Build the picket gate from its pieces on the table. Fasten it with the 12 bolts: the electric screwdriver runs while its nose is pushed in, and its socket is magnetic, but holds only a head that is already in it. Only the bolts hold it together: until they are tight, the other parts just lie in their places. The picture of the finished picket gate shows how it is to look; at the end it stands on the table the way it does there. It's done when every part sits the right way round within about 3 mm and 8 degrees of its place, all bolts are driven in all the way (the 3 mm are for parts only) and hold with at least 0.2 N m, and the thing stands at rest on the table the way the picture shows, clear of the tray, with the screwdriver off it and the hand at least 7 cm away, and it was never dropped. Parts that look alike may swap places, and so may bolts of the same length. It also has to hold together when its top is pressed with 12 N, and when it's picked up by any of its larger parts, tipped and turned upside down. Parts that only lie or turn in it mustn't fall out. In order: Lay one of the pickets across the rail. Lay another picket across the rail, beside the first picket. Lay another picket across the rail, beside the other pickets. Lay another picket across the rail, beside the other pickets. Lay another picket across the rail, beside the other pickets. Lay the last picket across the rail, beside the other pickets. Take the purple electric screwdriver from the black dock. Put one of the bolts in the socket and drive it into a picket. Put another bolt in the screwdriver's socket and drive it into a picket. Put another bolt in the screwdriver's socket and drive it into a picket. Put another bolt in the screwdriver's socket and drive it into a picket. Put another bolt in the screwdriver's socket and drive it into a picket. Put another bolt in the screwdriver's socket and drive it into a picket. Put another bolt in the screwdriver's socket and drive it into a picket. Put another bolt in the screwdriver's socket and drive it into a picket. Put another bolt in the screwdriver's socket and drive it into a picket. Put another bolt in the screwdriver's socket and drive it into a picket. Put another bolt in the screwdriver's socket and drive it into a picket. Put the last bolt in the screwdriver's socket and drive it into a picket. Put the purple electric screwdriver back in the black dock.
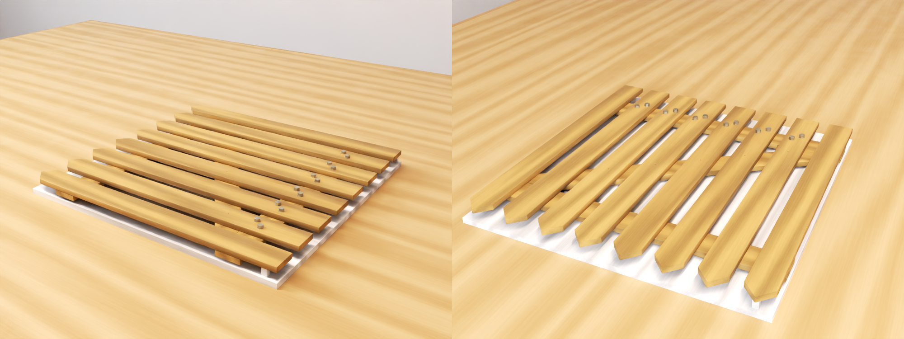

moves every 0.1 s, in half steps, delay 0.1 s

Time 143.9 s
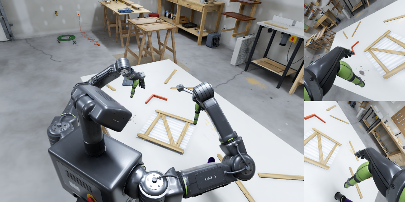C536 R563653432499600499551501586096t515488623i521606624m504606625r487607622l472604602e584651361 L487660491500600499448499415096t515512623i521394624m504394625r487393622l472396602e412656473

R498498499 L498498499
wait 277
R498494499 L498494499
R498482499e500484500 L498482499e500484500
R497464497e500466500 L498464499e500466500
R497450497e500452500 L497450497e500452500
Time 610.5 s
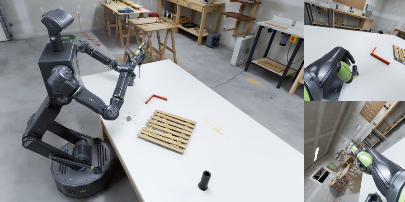C536 R480634584472490595595487527000t568593579i522540573m505535566r488532563l472542572e448688475 L466720622540564435412508454000t518464606i518442608m507456574r490460566l478461559e355666658

R495490496498494499500 L492508532512476523500
R495488496498494499500 L489510532514474524500
R495490496498494499500e514476486 L489510530514474524500
R495490496500492500500 L490510528513474526500e508522491
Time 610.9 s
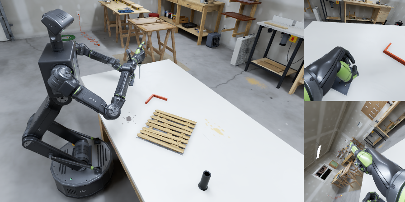C536 R479633584468490594594487531000t568593579i522540573m505535565r488532563l472542572e449686473 L464722629538575446419499441000t518464606i518442608m507456574r490460566l478461559e353669656

R497488497500492500500 L493510525513476526500
R497492497498494499500 L492512522515476525500
R495490496498494499500 L494508523517474524500
R495492496500494500500 L492508522517474524500
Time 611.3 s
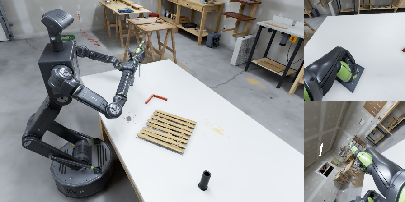C536 R478631584463490592592487536000t568593579i522540573m505535565r488532563l472542572e453681470 L462726636531587463434491425000t518464606i518442608m507456574r490460566l478461559e357675654

R495490496500494500500 L494508521517476524500
R495490496 L494510521517476524500
R495492496498496499500 L495510522519474524500
R495492496498494499500 L495510522519474524500
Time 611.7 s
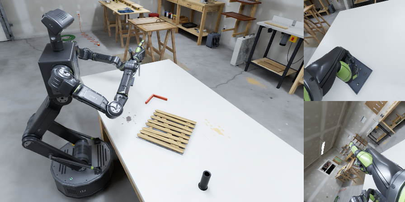C536 R477630584459489591591488540000t568593579i522540573m505535565r488532563l472542572e454678468 L460729642520595478451490413000t518464606i518442608m507456574r490460566l478461559e365680651

R495492496498494499500e511474486 L495508519519476521500
R495492496 L494510516520478519500
R495492496500496500500 L495510512517482517500
R497492497500494500500 L496508507511488512500
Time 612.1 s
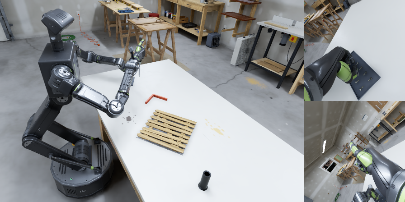C536 R477629584456490589590488542000t568593579i522540573m505535565r488532563l472542572e456675467 L459731647509599493466496406000t518464606i518442608m507456574r490460566l478461559e372683648

R497492497 L498504506506494505500
R495492496498496499500 L499504502
R494494498498496499500 L498502499
R497492497 L497502497
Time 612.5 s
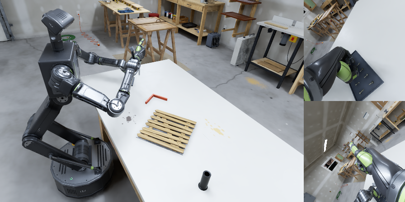C536 R477628583453490588588488546000t568593579i522540573m505535565r488532563l472542572e457671465 L459733648504600498472499404000t518464606i518442608m507456574r490460566l478461559e375684646

R497494497500498500500 L498502499
R497494497500496500500e505488497
L500498497
hold
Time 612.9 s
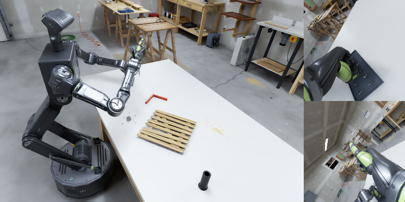C536 R476627584451489587587488548000t568593579i522540573m505535565r488532563l472542572e458670465 L459734649504600498472499404000t518464606i518442608m507456574r490460566l478461559e375685646

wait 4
R497496497
hold
hold
hold
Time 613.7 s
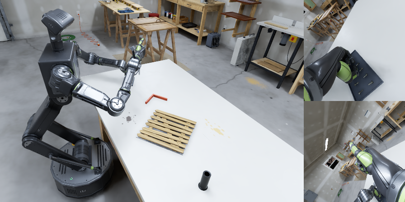C536 R476627584451489587587488548000t568593579i522540573m505535565r488532563l472542572e458670465 L459734648504600498472499404000t518464606i518442608m507456574r490460566l478461559e375685646

hold
hold
hold
hold
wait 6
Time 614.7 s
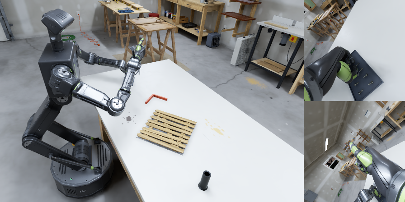C536 R476627584451489586587488548000t568593579i522540573m505535565r488532563l472542572e458670465 L459734648504600498472499404000t518464606i518442608m507456574r490460566l478461559e375685646

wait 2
L501498498
L504500498
L505502497
L505502497
L503504497
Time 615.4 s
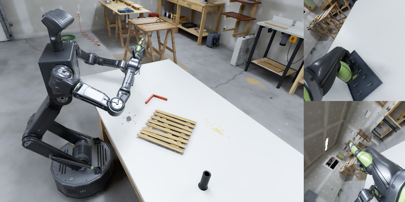C536 R476627584451489587587488548000t568593579i522540573m505535565r488532563l472542572e458670465 L460735648504600498472499404000t518464606i518442608m507456574r490460566l478461559e376685645

L500506497
L497508497
L497506497
L498506499
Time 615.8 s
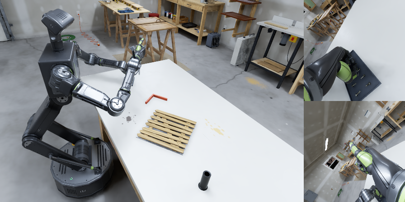C536 R476627584451489587587488548000t568593579i522540573m505535565r488532563l472542572e458670465 L460736648504600498472499404000t518464606i518442608m507456574r490460566l478461559e376686645

L498504499
L498498499
hold
L500498497
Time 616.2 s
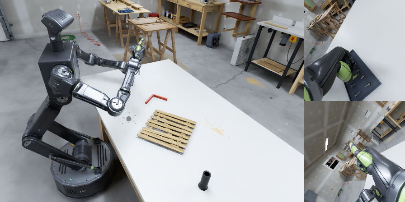C536 R476627583451489587587488548000t568593579i522540573m505535565r488532563l472542572e458670465 L460737648504600498472499404000t518464606i518443608m507456574r490460566l478461559e376686645

hold
hold
Li500499501
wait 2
L497500497
L497502497
L498504499
Lt500496500i500505500
hold
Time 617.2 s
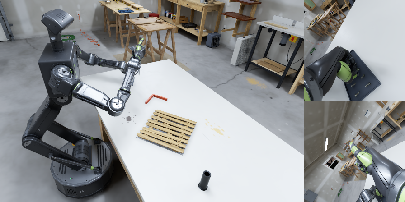C536 R476627583451489586587488548000t568593579i522540573m505535565r488532563l472542572e458670465 L460737648505600498472500404000t518464606i519442608m507456574r490460566l478461559e376686645

L498504496t500496500
Lt500497500i500503500
Lt500501500i500501500
Lt500499498i500503498m500500499r500500498l500499499
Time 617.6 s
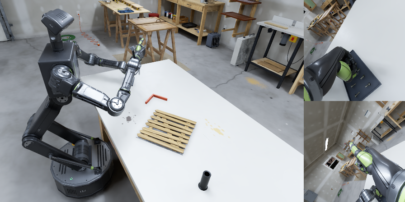C536 R476627583451489587587488548000t568593579i522540573m505535565r488532563l472542572e458670465 L460737648505600499472500404000t518460606i519446608m507456574r490460566l478461559e376686644

Lt501496497i501505497m500500497r500500497l501500497
Ll501499497
Lm500500497r500500497
Lm500500497r500500497l501500498e494534472
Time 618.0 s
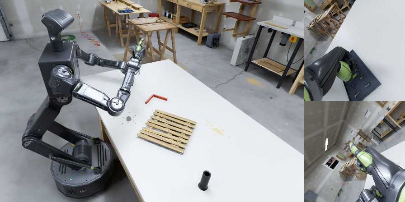C536 R476627584451489587587488548000t568593579i522540573m505535565r488532563l472542572e458670465 L460737648505600498472500404000t518460605i519447606m507456572r491460564l479461557e376686644

L497498497t500497499i500503499m500500497l500500498
L494490498t500498499i500502499m500500497r500500497l500500498
L497484497i500502500m500500497l500500498
L498480499t500499500i500501500m500500497r499499498l500499498
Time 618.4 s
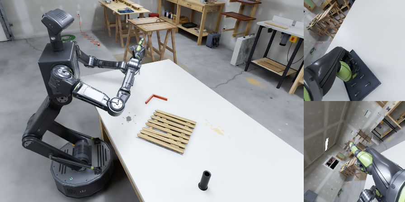C536 R476627583451489586587488548000t568593579i522540573m505535565r488532563l472542572e458670465 L460737648504600498472499404000t518460605i519447607m507456568r491460560l479460554e375690641

L498484499m500500499l500499499
Li500502499r499499500l500499501
Lm500500502r500499501
hold
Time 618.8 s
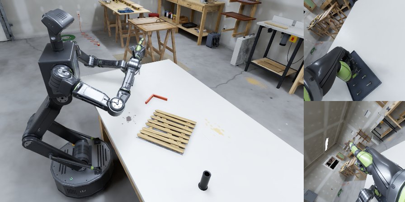C536 R476627584451489586587488548000t568593579i522540573m505535565r488532563l472542572e458670465 L460734648504600498472499404000t518460606i519447607m507456566r490459559l479459553e375690642

Li500501499r500500501l500501501
Lm500500501r500500501
Ll500501501
Lm500500501r500500501
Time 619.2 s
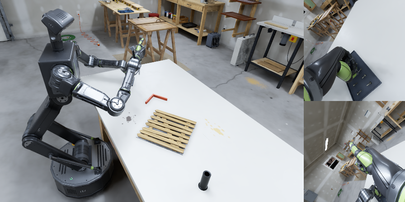C536 R476627584451489587587488548000t568593579i522540573m505535565r488532563l472542572e458670465 L460734648504600498472499404000t518460606i519447607m507456567r490459560l478460554e375690642

hold
R499498494 L498496499
R507504488498502499500 L497490495500506500500
R518510478500506500500 L493484489502516501500m499500501
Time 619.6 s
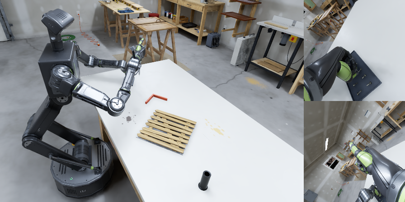C536 R477628583451489587587488548000t568593579i522540573m505535565r488532563l472542572e458670465 L460734648504600498472499404000t518460606i519447607m507456568r490459561l478460555e375690642

R529520464500508500500 L490476484502526501500
R538528454498510499500 L488470480500532500500
R546532450498512499500 L485466480500536500500
R547532448500512500500m500502495 L485466480502538501500l501500501
